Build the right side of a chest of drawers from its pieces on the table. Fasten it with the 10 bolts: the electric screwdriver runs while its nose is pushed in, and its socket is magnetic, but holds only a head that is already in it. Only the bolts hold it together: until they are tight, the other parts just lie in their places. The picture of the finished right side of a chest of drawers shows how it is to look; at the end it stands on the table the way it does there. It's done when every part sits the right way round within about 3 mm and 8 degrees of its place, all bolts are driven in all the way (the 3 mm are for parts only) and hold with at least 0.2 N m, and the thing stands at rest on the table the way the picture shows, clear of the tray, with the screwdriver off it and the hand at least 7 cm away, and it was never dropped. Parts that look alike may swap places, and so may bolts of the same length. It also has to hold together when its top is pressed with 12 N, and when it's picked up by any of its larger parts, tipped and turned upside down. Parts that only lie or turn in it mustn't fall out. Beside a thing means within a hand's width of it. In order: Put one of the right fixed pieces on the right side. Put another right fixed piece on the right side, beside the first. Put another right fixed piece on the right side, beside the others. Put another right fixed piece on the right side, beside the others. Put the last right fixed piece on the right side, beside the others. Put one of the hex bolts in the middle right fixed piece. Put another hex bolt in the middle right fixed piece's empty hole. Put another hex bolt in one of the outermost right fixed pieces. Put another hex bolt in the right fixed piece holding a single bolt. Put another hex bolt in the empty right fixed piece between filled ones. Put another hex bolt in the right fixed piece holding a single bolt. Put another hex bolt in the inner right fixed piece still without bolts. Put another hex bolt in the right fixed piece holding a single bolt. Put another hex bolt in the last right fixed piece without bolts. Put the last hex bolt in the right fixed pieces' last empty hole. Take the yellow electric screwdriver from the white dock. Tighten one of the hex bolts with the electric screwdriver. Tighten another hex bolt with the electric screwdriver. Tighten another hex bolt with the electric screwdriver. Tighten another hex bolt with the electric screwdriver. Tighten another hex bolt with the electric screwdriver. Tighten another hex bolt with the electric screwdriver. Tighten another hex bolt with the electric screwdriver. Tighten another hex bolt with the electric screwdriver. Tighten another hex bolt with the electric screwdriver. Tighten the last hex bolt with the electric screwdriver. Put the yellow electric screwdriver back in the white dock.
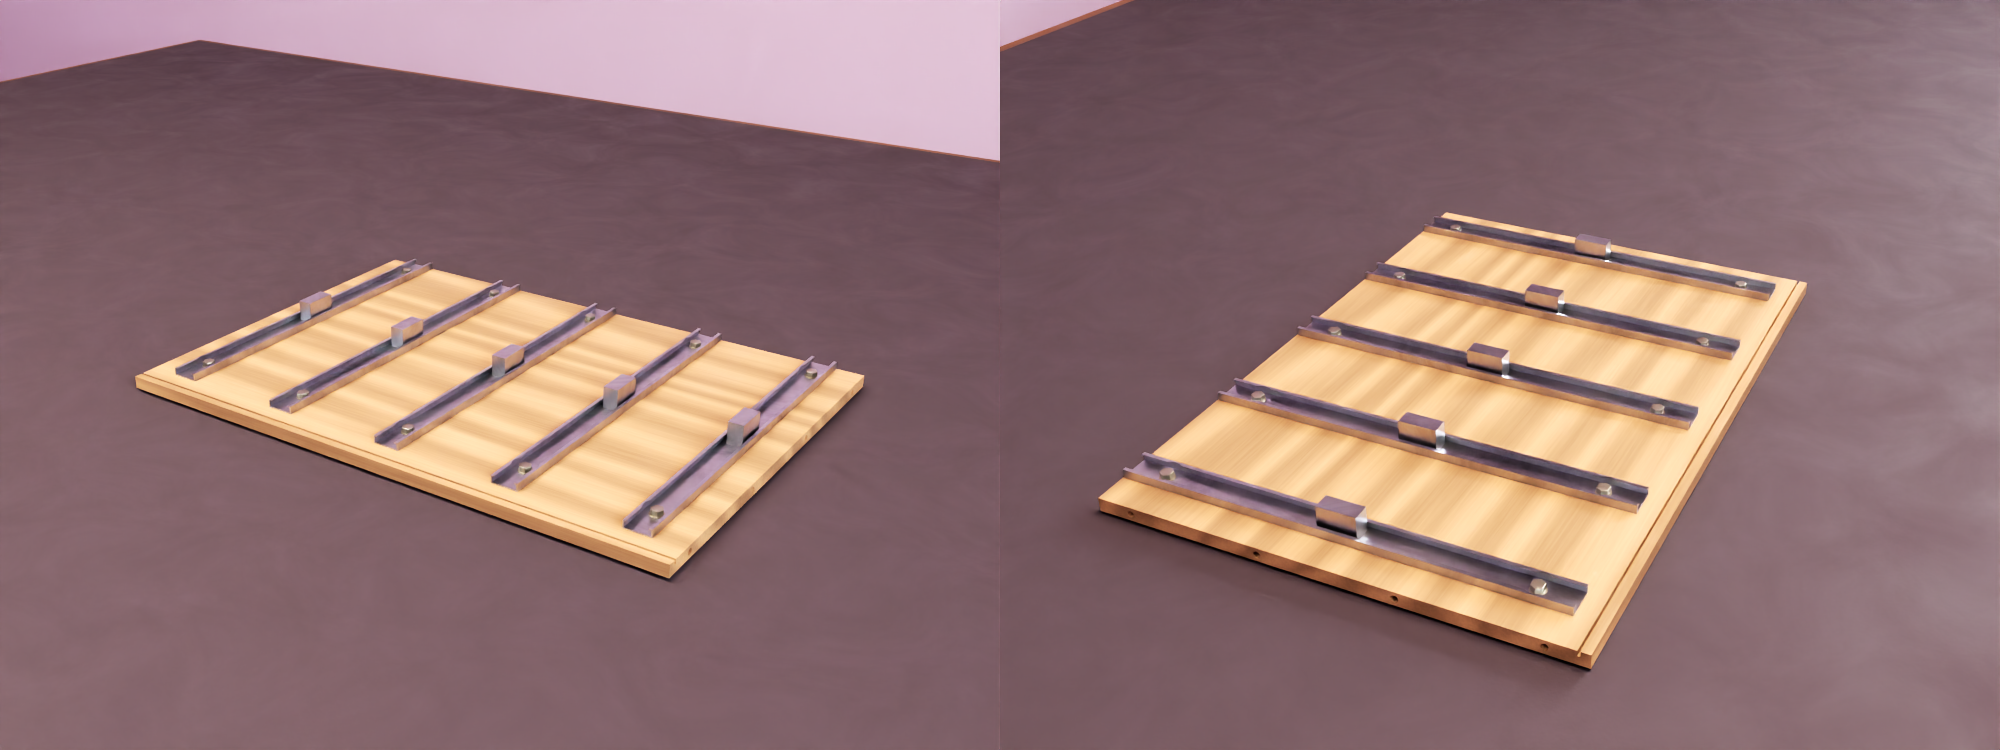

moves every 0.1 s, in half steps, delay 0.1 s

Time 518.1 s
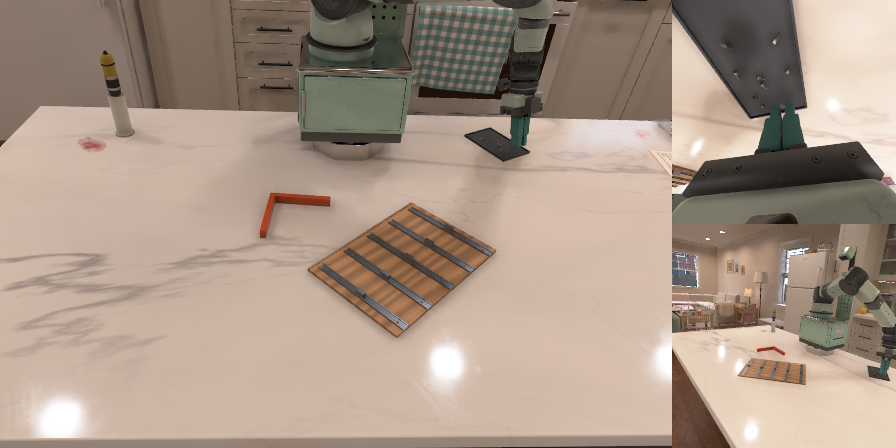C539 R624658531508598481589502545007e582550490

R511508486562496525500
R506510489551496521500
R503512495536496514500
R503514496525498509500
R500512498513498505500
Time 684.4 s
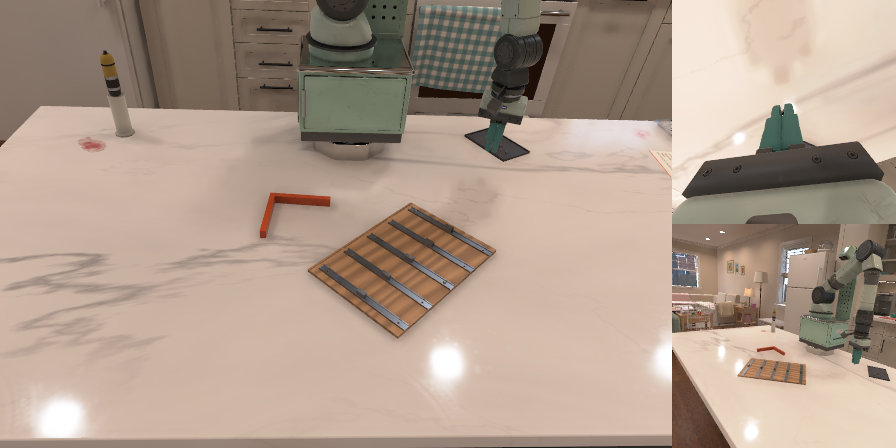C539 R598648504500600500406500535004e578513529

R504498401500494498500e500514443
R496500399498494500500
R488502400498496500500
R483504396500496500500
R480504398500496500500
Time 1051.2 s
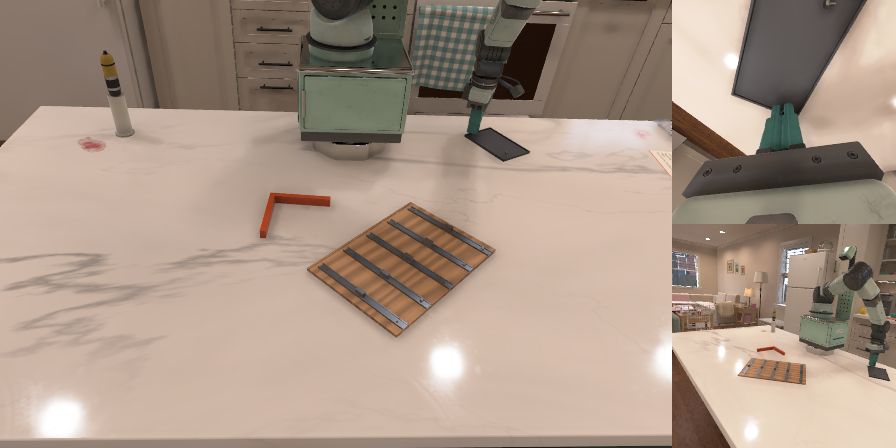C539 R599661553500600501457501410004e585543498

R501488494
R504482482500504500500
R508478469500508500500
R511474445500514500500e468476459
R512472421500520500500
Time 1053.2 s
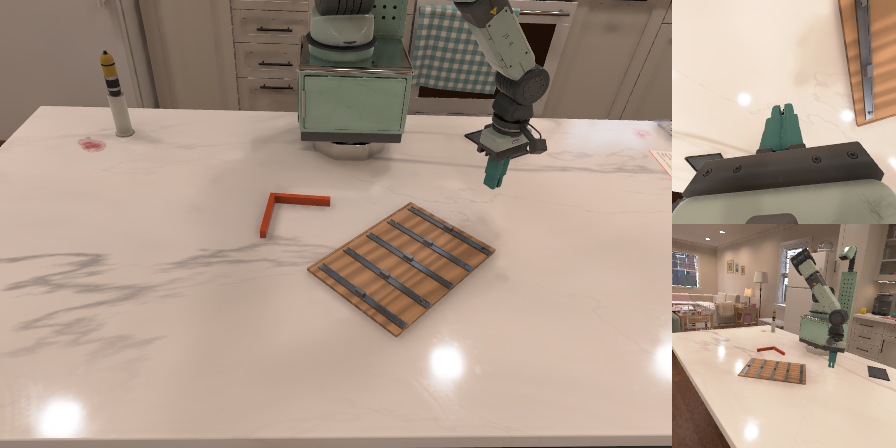C539 R587649467500600500415500448004e534530459

R434498415498510500500
R426500413500510500500e420506481
R422504423500510500500
R413506425500510502500
R413504429500508502500
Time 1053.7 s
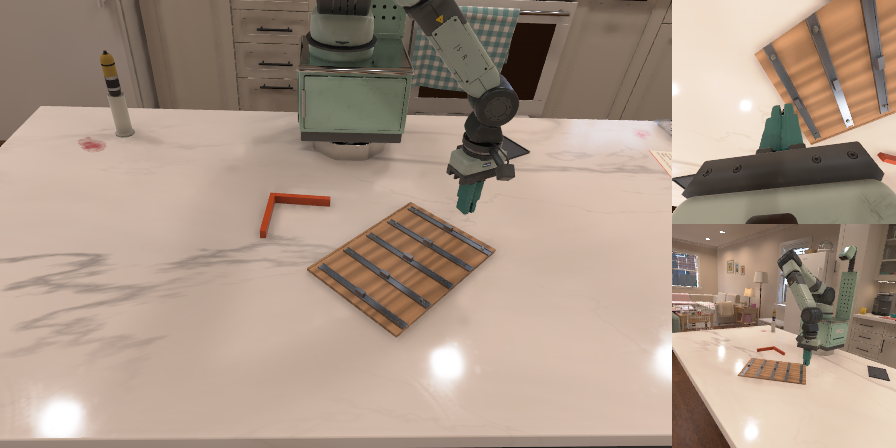C539 R567649445500600500410500457004e514531455

R409506434500506500500
R408508442500506500500
R411506449500506500500
R410502451500506500500
R409504457500504500500e429512508
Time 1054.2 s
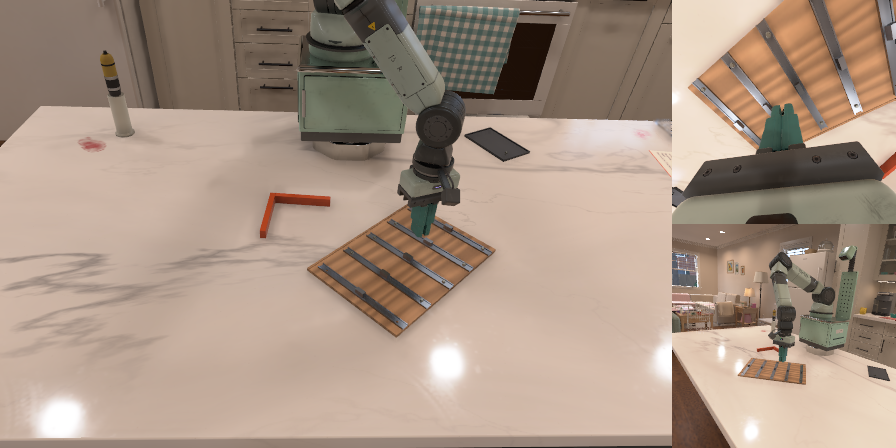C539 R543650429500600500407500462004e494532454

R406508460500504500500
R403508466
R398508471500502502500
R401510477500502500500
R410514479
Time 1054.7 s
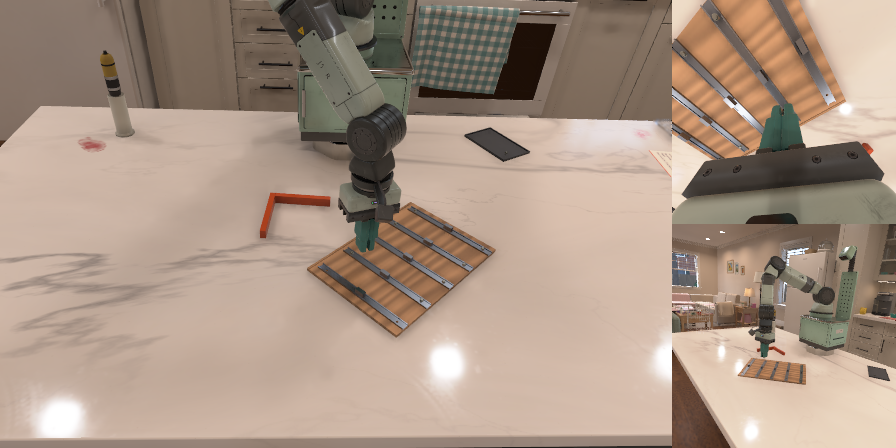C539 R516652420500600500406500465004e476535458

R426516485
R447516491
R470512496
R490510500
R496506501500502502500
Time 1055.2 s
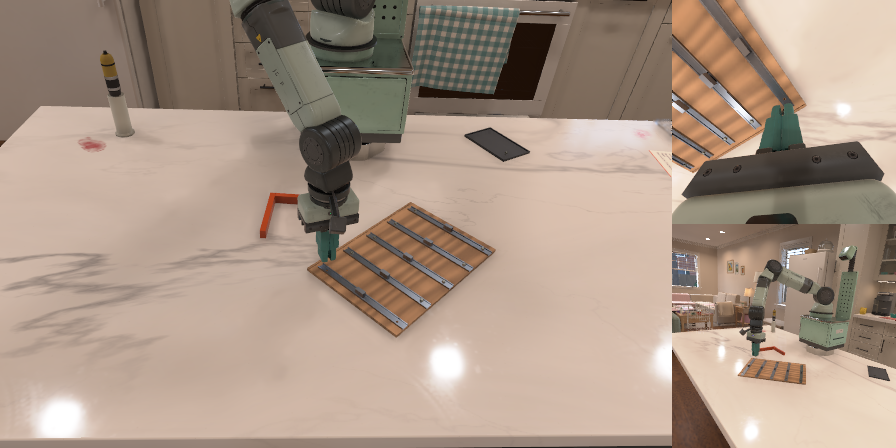C539 R501656417501600500406501465004e465538461

hold
R500498500500500500500
hold
hold
hold
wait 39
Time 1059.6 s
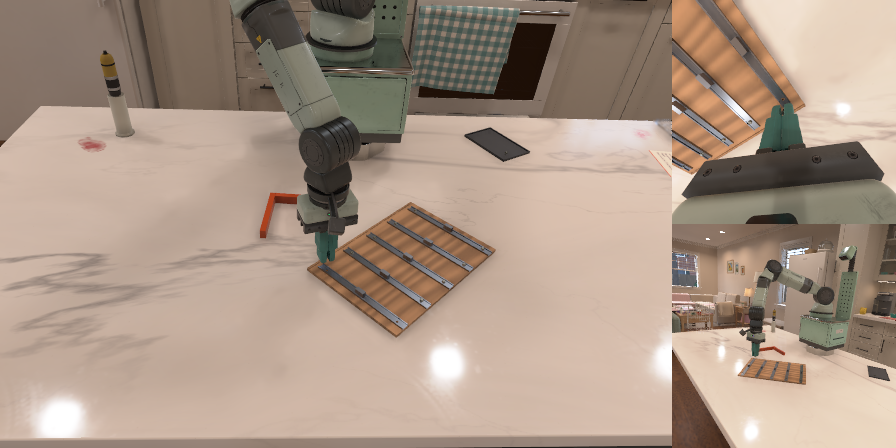C539 R501656417500600500406500466004e466539461

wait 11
R500502500
hold
R500502498
R501504496
R501506494
R501508494
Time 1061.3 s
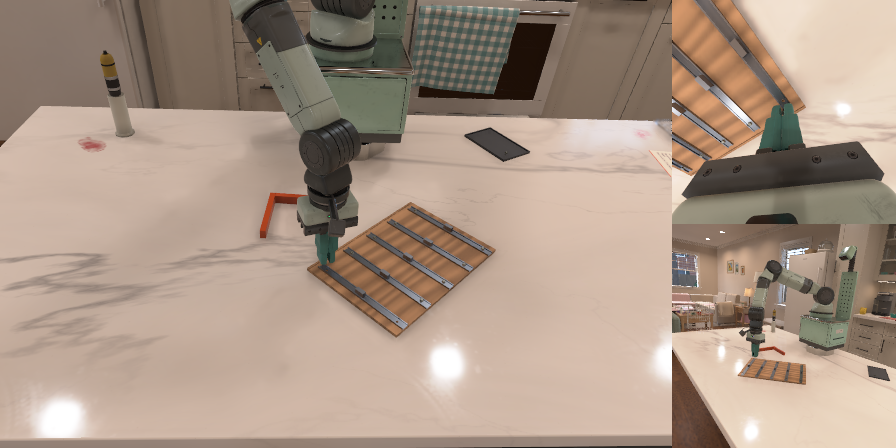C539 R501657416500600500406500466004e466539461

R502508492
R504510493
R503508495
R501506496
R500506498
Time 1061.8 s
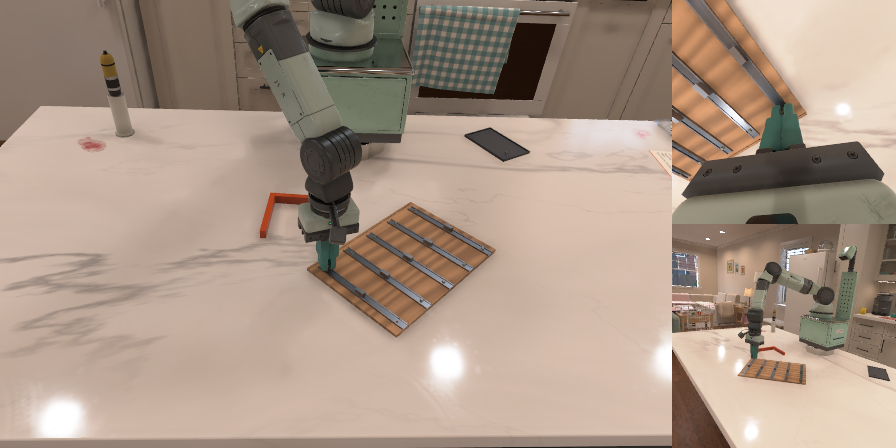C539 R501659415500600500406500466004e467542459

R500506500
R498504500
R498504500e494508501
hold
R500504500
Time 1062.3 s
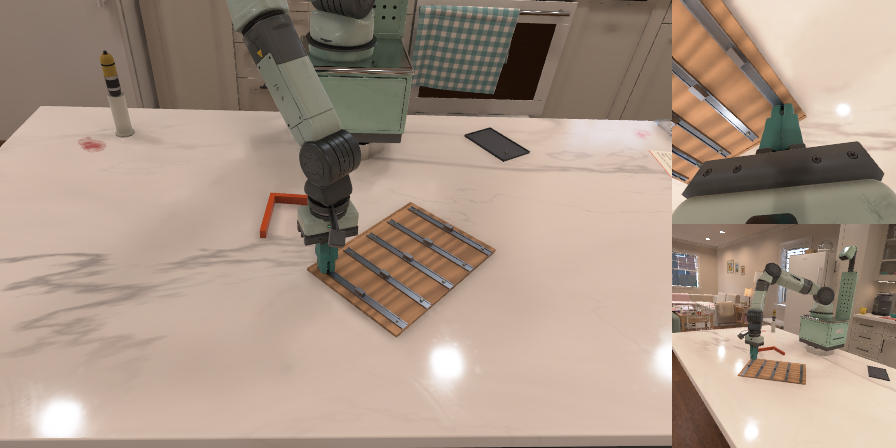C539 R501661414500600500406500466004e466543459

hold
R500500500
hold
hold
hold
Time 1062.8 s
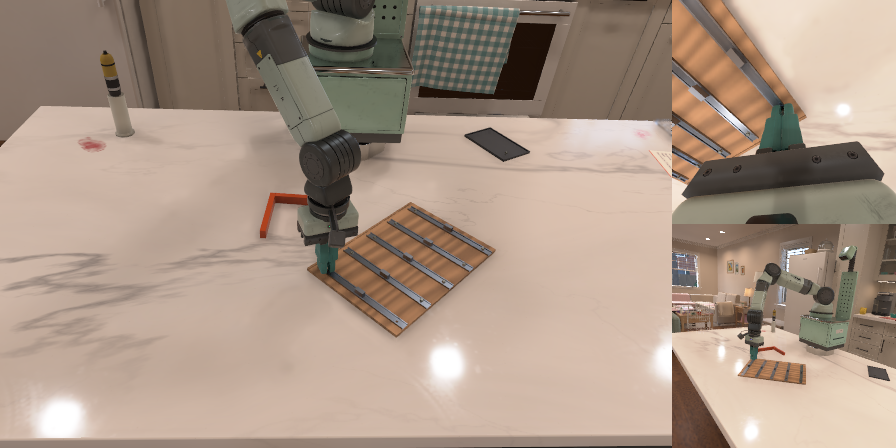C539 R501661414500600500406500466004e466543459

hold
hold
hold
hold
hold
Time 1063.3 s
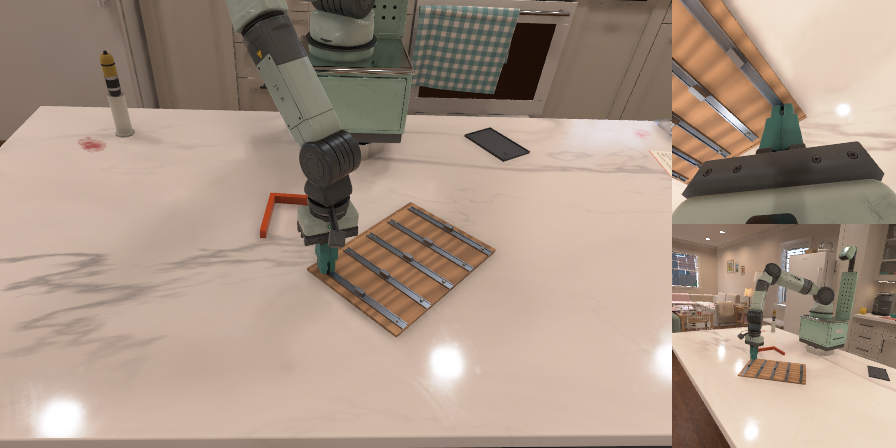C539 R501661414500600500406500466004e466543459

hold
R502500500
hold
R504500501
hold
